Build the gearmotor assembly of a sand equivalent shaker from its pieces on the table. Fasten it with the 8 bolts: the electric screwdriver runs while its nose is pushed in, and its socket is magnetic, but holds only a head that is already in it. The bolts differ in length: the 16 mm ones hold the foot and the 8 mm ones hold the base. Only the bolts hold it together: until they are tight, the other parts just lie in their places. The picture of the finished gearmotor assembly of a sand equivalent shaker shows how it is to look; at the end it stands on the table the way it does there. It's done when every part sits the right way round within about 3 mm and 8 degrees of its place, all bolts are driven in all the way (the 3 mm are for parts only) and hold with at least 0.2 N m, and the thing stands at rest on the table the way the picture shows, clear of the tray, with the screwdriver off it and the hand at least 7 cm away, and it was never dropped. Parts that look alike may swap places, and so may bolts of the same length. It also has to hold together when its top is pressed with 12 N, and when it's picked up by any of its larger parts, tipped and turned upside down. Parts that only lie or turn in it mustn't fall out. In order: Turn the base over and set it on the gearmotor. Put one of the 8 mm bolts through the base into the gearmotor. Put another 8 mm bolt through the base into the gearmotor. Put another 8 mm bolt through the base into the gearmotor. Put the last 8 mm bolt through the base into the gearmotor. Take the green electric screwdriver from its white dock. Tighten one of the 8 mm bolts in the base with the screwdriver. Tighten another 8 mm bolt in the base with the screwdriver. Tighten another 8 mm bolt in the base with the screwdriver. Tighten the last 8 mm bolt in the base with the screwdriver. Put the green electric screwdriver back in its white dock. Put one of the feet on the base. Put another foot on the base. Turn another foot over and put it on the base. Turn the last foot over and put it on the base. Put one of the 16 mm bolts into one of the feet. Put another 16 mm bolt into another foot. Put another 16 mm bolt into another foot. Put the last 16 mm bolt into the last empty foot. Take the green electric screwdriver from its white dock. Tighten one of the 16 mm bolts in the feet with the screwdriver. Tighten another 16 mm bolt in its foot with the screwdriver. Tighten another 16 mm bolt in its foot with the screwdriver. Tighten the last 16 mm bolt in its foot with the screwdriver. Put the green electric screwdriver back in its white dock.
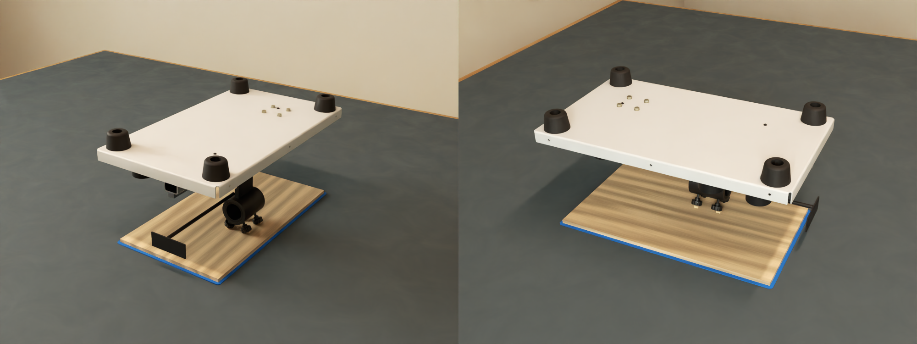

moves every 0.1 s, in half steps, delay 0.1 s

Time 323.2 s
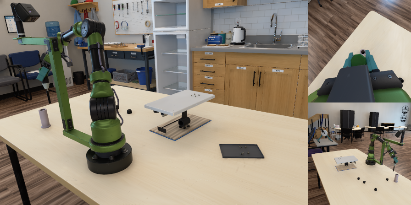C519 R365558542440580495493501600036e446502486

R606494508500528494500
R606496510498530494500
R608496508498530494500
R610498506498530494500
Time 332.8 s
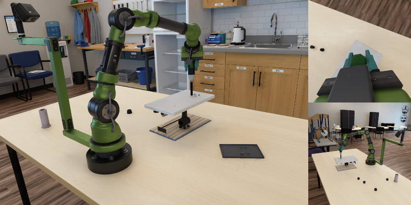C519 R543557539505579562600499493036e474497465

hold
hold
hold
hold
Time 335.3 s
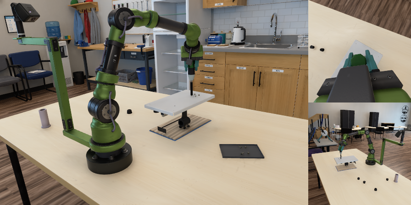C519 R543557539505579561600499493036e474497465

hold
hold
hold
hold
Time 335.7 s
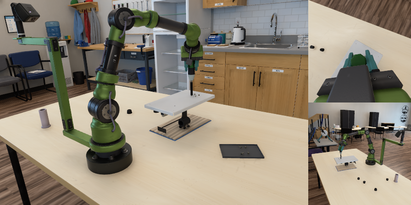C519 R543557539505579561600499493036e474497465

hold
hold
hold
hold
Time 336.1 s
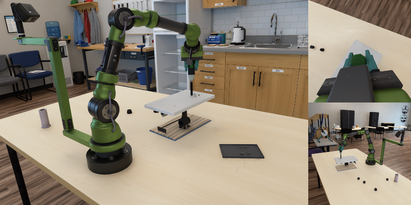C519 R543557539505579561600499493036e474497465

hold
hold
hold
R498516500
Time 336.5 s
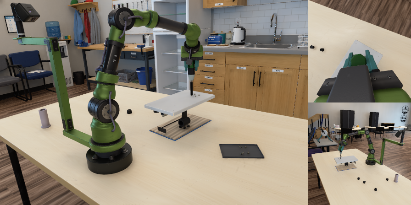C519 R543557539505579561600499493036e474497465

R498508500
R500500500
R500498502
R500500502
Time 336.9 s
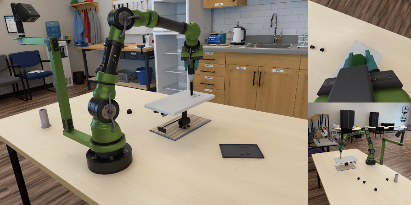C519 R543556539505579562600499493036e474497464

R502502506
hold
R502502502
R502502498
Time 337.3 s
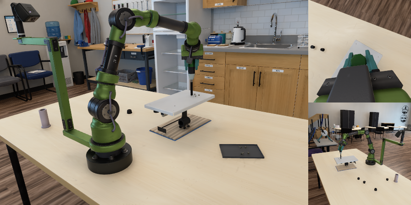C519 R544556540505579561600500493036e475497465

R502502494
hold
R500500500
R498500504
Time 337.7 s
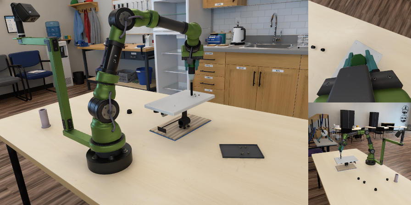C519 R544556539505579562600500493036e474497465

R498500508
hold
R500498500
R500498496
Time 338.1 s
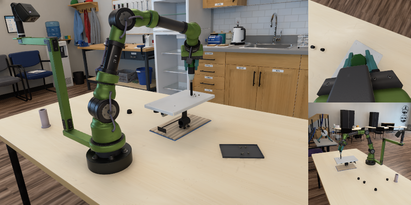C519 R543556540505579561600500493036e474497465

R500498492
hold
R500500500
R498500504
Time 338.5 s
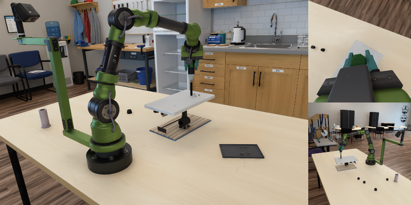C519 R543556539505578562600500493036e474497464

R498500506
hold
R500498500
R500498496
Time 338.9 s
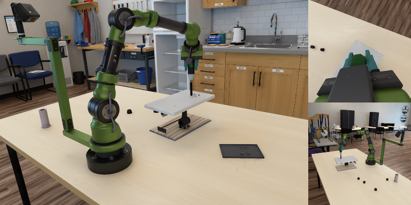C519 R543556540505579561600499493036e474497465

R500498492
hold
R498500498
R496500504
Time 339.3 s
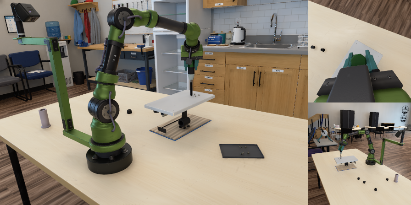C519 R543556539505578562600499493036e474497464

R496500506
hold
R498498500
R498498496
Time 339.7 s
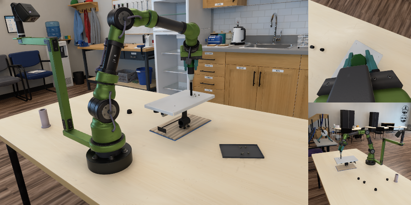C519 R543556540506579561600498493036e474497464

R500498492
hold
R502500500
R502500504
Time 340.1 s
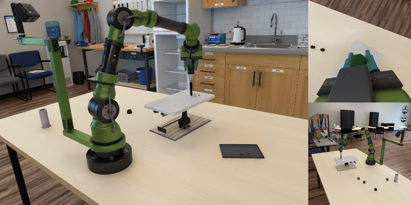C519 R543556539506578562600499493036e474497464

R502500502
hold
hold
hold
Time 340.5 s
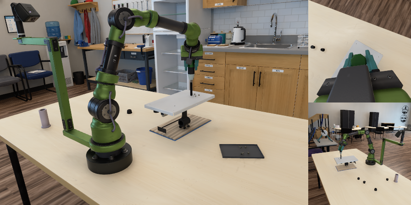C519 R543556539505579562600499493036e474497464

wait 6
R500502500
R500504500
R500506500
R500508500
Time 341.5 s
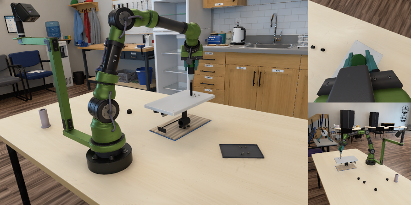C519 R543556539505579562600499493036e474497464

R500510500
R500512500
hold
R500510500
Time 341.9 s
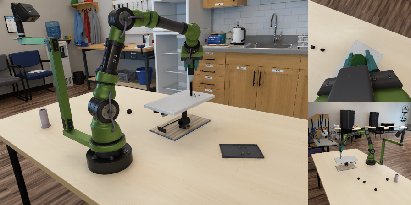C519 R543557539505579562600499493036e474497464

hold
hold
R500510500
hold
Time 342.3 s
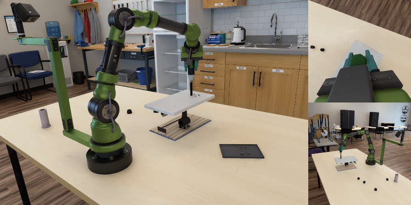C519 R543557539505579562600499493036e474497464

hold
R500510500
hold
hold
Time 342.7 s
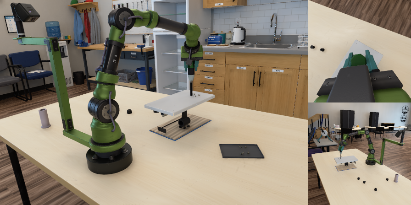C519 R543557539505579562600499493036e474497464

hold
R500510500
hold
hold
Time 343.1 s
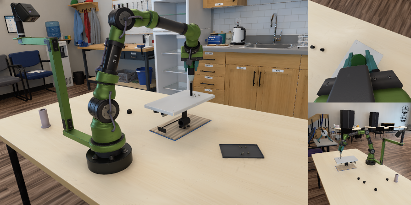C519 R543557539505579562600499493036e474497464

hold
R500510500
hold
hold
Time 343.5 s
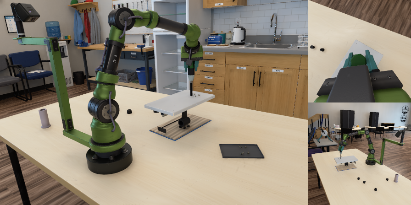C519 R543558539505579562600499493036e474497464

hold
R500510500
hold
hold
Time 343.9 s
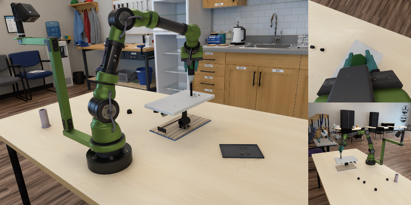C519 R543558539505579562600499493036e474497464

hold
R502510500
hold
hold
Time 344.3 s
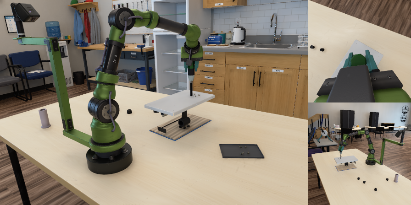C519 R543558539505579562600500493036e474497465

hold
R500510500
hold
hold
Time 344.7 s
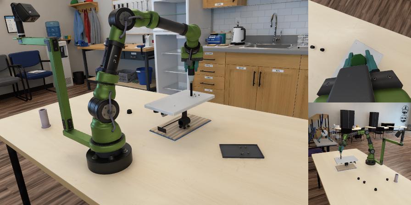C519 R543558539505579562600500493036e474497465

hold
hold
hold
hold
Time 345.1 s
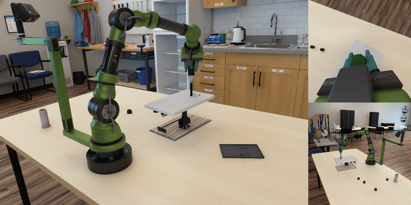C519 R543558539505579562600500493036e474497465

hold
hold
hold
hold
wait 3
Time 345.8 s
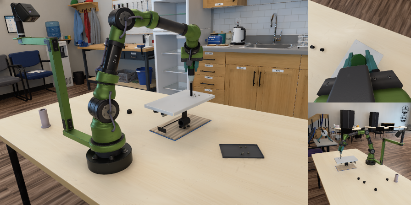C519 R543558539505579562600500493036e474497465

hold
hold
hold
hold
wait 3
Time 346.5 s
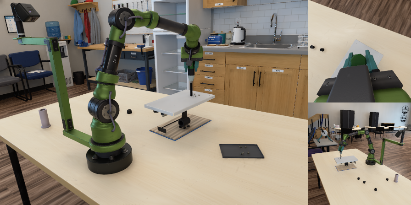C519 R543558539505579562600500493036e474497465

hold
hold
hold
hold
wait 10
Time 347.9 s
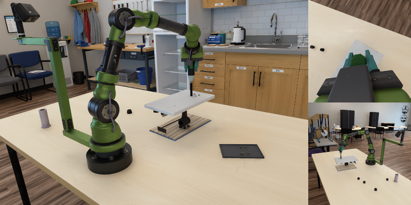C519 R543558539505579562600500493036e474497465

hold
hold
hold
hold
hold
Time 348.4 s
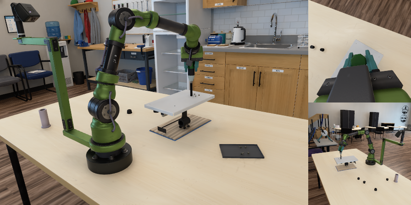C519 R543558539505579562600500493036e474497465

hold
hold
hold
hold
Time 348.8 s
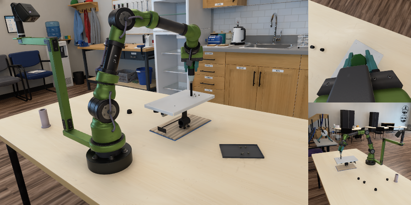C519 R543558539505579562600500493036e474497465

hold
hold
hold
hold
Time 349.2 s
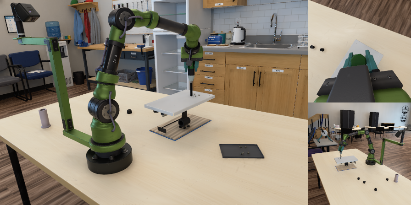C519 R543558539505579562600500493036e474497465

hold
hold
hold
hold
hold
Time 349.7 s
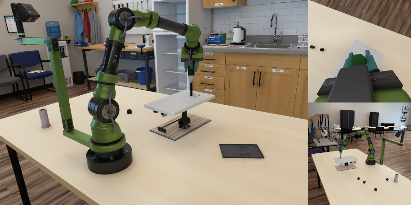C519 R543558539505579562600500493036e474497465

hold
hold
hold
hold
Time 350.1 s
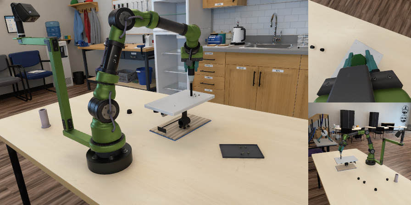C519 R543558539505579562600500493036e474497465

hold
hold
hold
hold
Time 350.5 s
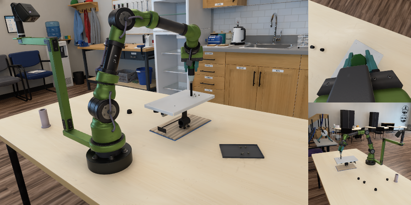C519 R543558539505579562600500493036e474497465

hold
hold
hold
hold
hold
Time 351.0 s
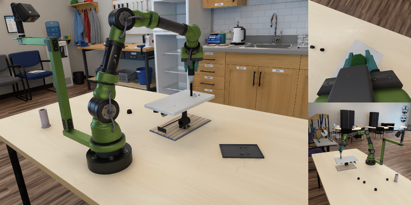C519 R543558539505579562600500493036e474497465

hold
hold
hold
hold
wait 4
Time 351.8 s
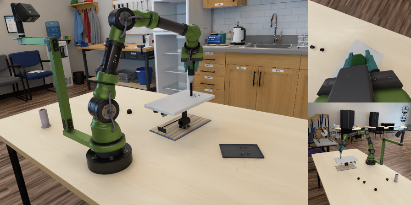C519 R543558539505579562600500493036e474497465

hold
hold
hold
hold
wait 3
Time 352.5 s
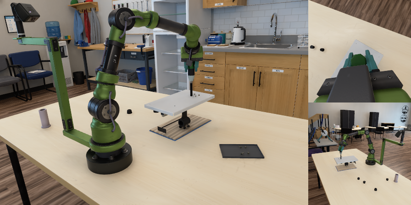C519 R543558539505579562600500493036e474497465

hold
hold
hold
hold
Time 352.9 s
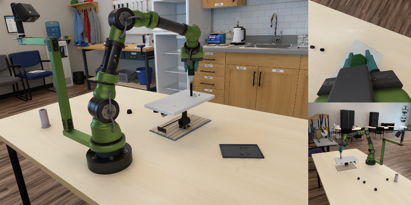C519 R543558539505579562600500493036e474497465

hold
hold
hold
hold
